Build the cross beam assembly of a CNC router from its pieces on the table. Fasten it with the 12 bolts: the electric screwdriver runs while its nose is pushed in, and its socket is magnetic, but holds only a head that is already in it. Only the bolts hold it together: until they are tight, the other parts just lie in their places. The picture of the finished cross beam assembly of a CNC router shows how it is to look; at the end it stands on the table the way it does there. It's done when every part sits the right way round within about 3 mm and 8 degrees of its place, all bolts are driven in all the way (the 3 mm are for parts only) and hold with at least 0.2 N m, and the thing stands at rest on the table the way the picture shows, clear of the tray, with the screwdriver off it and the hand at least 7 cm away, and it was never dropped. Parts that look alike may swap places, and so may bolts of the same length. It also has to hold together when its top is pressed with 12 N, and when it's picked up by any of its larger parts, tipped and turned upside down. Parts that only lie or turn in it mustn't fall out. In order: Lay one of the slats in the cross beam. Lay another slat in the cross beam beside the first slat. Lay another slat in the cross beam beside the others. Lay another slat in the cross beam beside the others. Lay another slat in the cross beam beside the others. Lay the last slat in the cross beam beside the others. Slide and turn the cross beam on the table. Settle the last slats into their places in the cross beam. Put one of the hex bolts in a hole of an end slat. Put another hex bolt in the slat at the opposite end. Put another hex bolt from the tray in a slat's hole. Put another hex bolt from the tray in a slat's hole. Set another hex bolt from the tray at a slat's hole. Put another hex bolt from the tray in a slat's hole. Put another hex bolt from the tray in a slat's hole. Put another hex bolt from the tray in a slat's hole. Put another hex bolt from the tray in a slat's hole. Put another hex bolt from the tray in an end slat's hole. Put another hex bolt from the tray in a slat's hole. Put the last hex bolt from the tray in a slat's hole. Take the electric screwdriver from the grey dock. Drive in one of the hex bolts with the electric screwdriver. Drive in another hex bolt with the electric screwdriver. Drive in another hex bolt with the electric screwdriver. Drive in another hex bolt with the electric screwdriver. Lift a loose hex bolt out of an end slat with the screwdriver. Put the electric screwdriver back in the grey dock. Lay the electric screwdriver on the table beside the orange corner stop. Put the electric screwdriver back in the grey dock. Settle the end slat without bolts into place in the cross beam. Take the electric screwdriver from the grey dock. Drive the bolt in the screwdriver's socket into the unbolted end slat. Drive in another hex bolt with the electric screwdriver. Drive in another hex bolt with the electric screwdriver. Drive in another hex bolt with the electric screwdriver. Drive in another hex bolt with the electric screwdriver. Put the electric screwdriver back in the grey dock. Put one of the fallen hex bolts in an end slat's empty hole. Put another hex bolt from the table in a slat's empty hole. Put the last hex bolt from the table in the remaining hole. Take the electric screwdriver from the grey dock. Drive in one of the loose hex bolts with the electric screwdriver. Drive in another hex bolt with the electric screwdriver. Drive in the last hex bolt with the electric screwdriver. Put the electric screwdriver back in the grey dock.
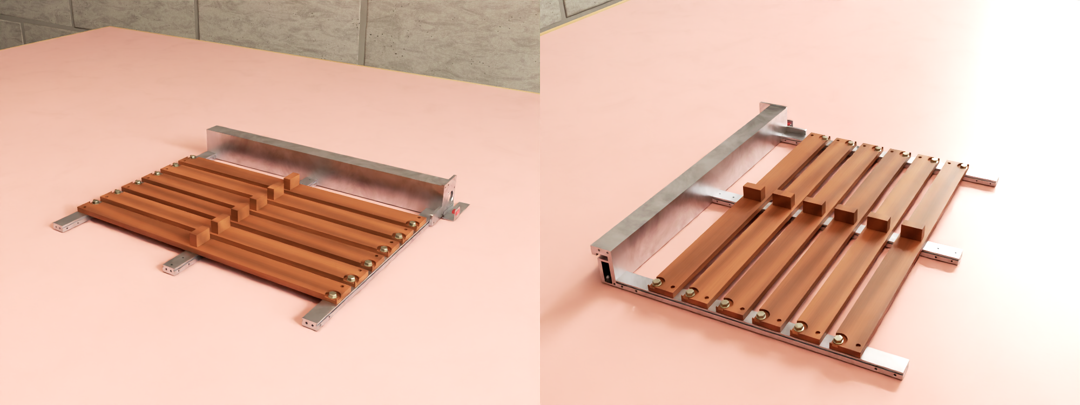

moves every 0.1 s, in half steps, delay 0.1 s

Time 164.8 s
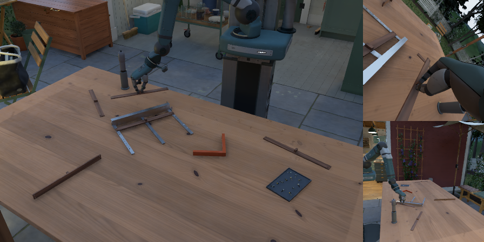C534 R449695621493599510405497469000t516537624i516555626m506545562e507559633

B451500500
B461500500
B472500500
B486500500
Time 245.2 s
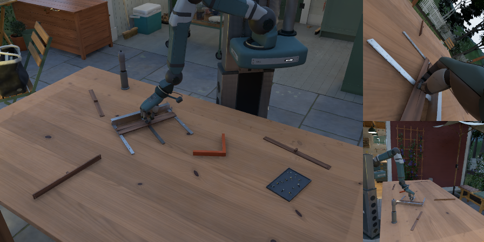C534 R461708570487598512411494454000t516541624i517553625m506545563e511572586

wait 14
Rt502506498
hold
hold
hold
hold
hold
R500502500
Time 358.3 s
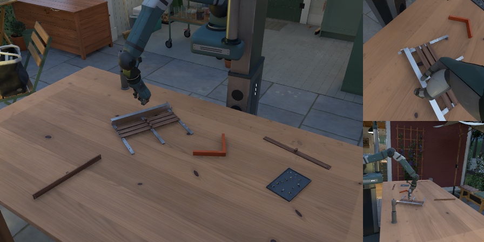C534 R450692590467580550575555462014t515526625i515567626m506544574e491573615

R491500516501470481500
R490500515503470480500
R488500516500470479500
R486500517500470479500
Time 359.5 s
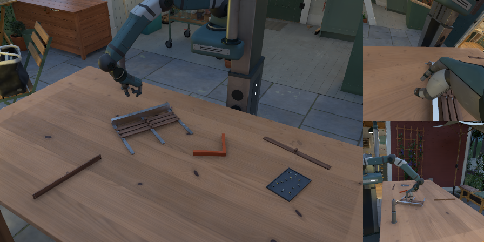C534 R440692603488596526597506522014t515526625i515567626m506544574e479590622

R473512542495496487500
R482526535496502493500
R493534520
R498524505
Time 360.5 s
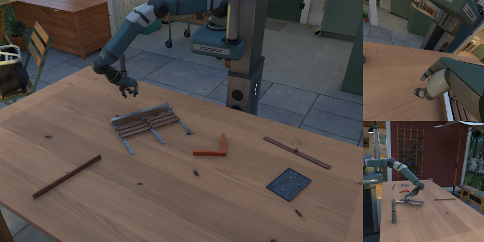C534 R436698611495597523597500522014t515526625i515567626m506544574e475597626

R504500491 B500500511
R508500482500496500500 B500500519
R512498475500494500500 B500500526
R514498475500494500500 B500500532
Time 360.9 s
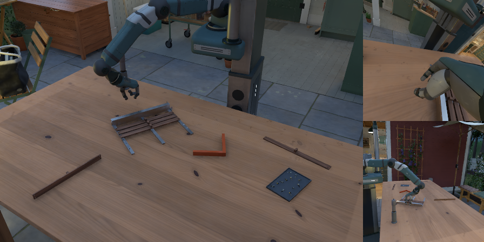C534 R438698605493597523596500527014t515526625i515567626m506544574e476598622

R514500475500494500500 B500500538
R513500477500494500500 B500500544
R514500479500494500500 B500500549
R515500481 B500500554
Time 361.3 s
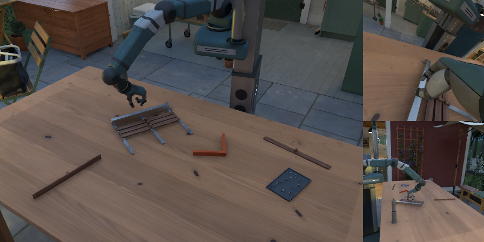C534 R451698584489597522590500544014t515526625i515567626m506544574e487599606

R516500483500496500500 B500500560
R516500483500494500500 B500500565
R515500485 B500500569
R514500488500496500500 B500500572
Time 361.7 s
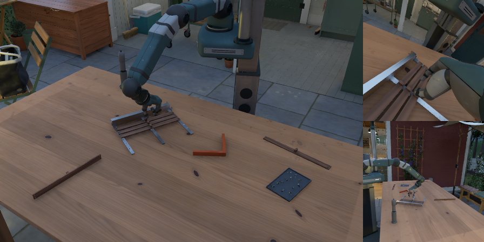C534 R468698564485597519580500560014t515526625i515567626m506544574e498599595

R513498491500496500500 B500500575
R511498492 B500500578
R511500494498498501500 B500500581
R510500497 B500500583
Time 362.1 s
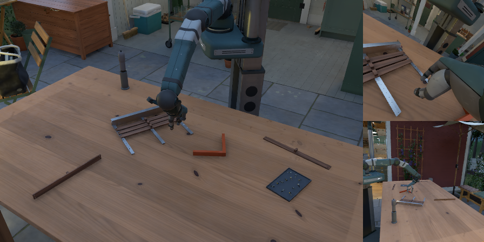C534 R496698543481597515562500578014t515526625i515567626m506544574e517600581

R510498497500498500500 B501500584
B501500584
R502500499 B500500584
B500500583
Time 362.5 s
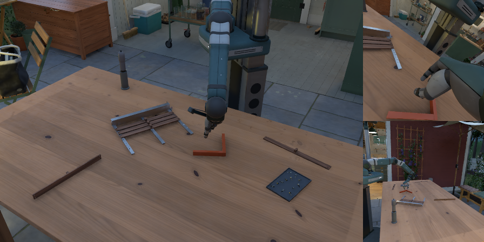C534 R530698530477597509539500592014t515526625i515567626m506544574e540599572

R501500502 B500500583
R498500501 B500500582
R496500500 B500500580
R493500499 B500500577
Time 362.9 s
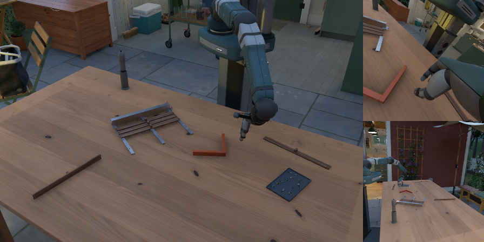C534 R564698527475597503515500599014t515526625i515567626m506544574e563600570

R488500499 B500500574
R487500500500502500500 B500500570
R486498499500504500500 B500500566
R484498495500504500500 B500500561
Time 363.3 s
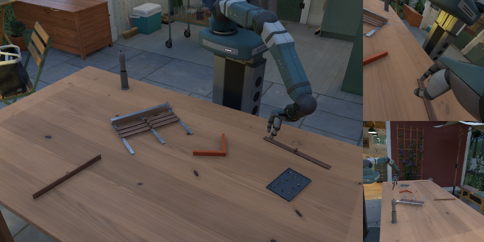C534 R592698530476597498493500600014t515526625i515567626m506544574e583599572

R481500494500504500500 B500500556
R478500494500504500500 B500500551
R480500493500504500500 B500500545
R480500493500504500500 B500500539
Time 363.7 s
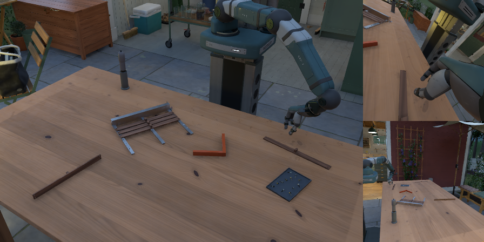C534 R613698537476597494478500597014t515526625i515567626m506544574e598599577

R477500492500506500500 B500500533
R476500490500506500500 B500500527
R475500488500506500500 B500500521
R475500488500506500500 B500500514
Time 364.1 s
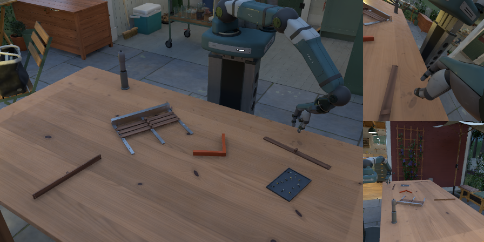C534 R620698540477597493472500596014t515526625i515567626m506544574e602599578

R474498489499506498500 B500500507
R474498489499506498500
R478498489500506500500
R486500494
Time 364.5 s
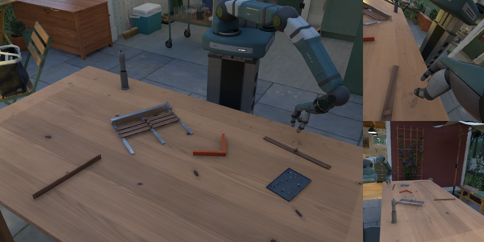C534 R617698539477597493474501597014t515526625i515567626m506544574e601597577

R492500498
hold
hold
hold
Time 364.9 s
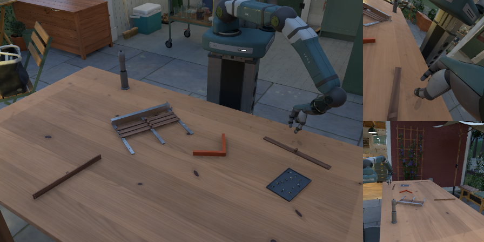C534 R615698538477597494476500597014t515526625i515567626m506544574e599597576

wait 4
R500496500500500500500
R497478499
R492460498500502500500
R467454486500508500500
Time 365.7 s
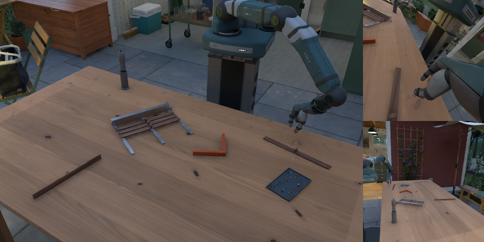C534 R615695538477597494476500597014t515526625i515567626m506544574e598593577

R443460474500514500500
R422478465500520500500
R412494463500522500500
R409502465500522500500
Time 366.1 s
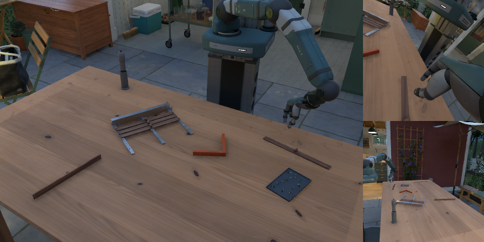C534 R604688533477597496486501599014t515526625i515567626m506544574e591588574

R408502468500522500500
R406502473501524502500
R405502476501524502500
R405500481500522500500
